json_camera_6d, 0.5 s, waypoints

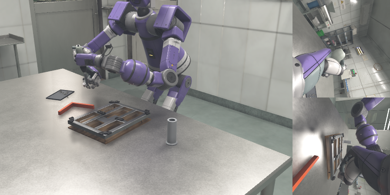R -293 -46 1596, -32 80 -50, 92 14 -38, 0, tips 17 40 106, 19 53 108, 7 43 71, -10 41 63. L -335 -234 1528, -50 -55 67, 86 -34 38, 0, tips 35 -64 103, 20 -38 67, 6 -37 66, -10 -34 61. Base. Camera 636, -1 -94 -35
{"right": {"position": [-0.293, -0.046, 1.596], "rotation": [0.233, 0.582, 0.779, 0.917, 0.136, -0.376], "gripper": 0.000, "thumb": [0.017, 0.040, 0.106], "index": [0.019, 0.053, 0.108], "middle": [0.007, 0.043, 0.071], "ring": [-0.010, 0.041, 0.063]}, "left": {"position": [-0.335, -0.234, 1.528], "rotation": [-0.017, -0.764, -0.645, 0.863, -0.337, 0.376], "gripper": 0.000, "thumb": [0.035, -0.064, 0.103], "index": [0.020, -0.038, 0.067], "middle": [0.006, -0.037, 0.066], "ring": [-0.010, -0.034, 0.061]}, "base": [0.000, 0.000, 0.000]}

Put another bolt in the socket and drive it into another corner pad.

{"right": {"position": [-0.293, -0.049, 1.594], "rotation": [0.245, 0.584, 0.774, 0.895, 0.172, -0.413], "gripper": 0.000, "thumb": [0.017, 0.041, 0.106], "index": [0.019, 0.051, 0.107], "middle": [0.007, 0.043, 0.071], "ring": [-0.010, 0.041, 0.063]}, "left": {"position": [-0.335, -0.234, 1.528], "rotation": [-0.020, -0.767, -0.642, 0.863, -0.338, 0.377], "gripper": 0.000, "thumb": [0.035, -0.066, 0.102], "index": [0.022, -0.047, 0.058], "middle": [0.006, -0.047, 0.059], "ring": [-0.011, -0.043, 0.051]}, "base": [0.000, 0.000, 0.000]}
